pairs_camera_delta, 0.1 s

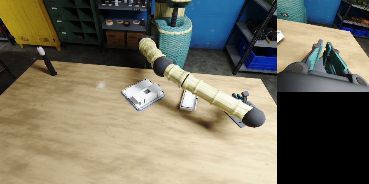R 556 37 859, 26 -32 91, 95 27 -18, 12. Base. Camera 750, -1 -68 -73

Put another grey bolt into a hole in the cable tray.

position x=+29 y=+22 z=+16 rotation rx=-0.4 ry=+2.5 rz=-1.0 | base forward=+0 left=+0 turn_left=+0.0
